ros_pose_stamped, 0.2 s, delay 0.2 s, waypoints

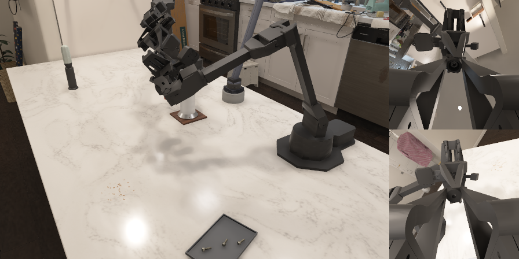R 402 97 312, 32 89 -33, 58 -46 -67, 19. L 408 114 305, -32 -88 34, 74 -1 67, 19. Camera 831 974 565, -47 -73 -49, -84 54 0
right_pose: {position: {x: 0.4024, y: 0.0972, z: 0.3119}, orientation: {x: -0.798, y: -0.174, z: -0.307, w: 0.488}}
right_gripper: {position: 0.0192}
left_pose: {position: {x: 0.4077, y: 0.1145, z: 0.3053}, orientation: {x: 0.560, y: 0.122, z: -0.439, w: 0.692}}
left_gripper: {position: 0.0191}

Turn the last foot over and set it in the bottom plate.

right_pose: {position: {x: 0.4021, y: 0.0971, z: 0.3105}, orientation: {x: -0.800, y: -0.174, z: -0.304, w: 0.487}}
right_gripper: {position: 0.0339}
left_pose: {position: {x: 0.4076, y: 0.1144, z: 0.3050}, orientation: {x: 0.558, y: 0.127, z: -0.436, w: 0.694}}
left_gripper: {position: 0.0152}
